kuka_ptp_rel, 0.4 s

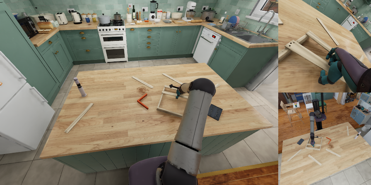R joints 33 65 7 66 -2 12 -4, 684 -308 31, 2 4 -100, 90 -43 0, 27, tips 16 18 107, 16 76 107, 6 43 74, -10 41 66, -22 39 59. Torso joints 661. Base. Camera 24 141 789, 70 -9 -71, -13 -99 0

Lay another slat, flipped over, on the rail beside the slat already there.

PTP_REL {A1 0.06, A2 -2.98, A3 0.00, A4 0.77, A5 0.15, A6 2.20, A7 0.17}
GRIP(26.5)
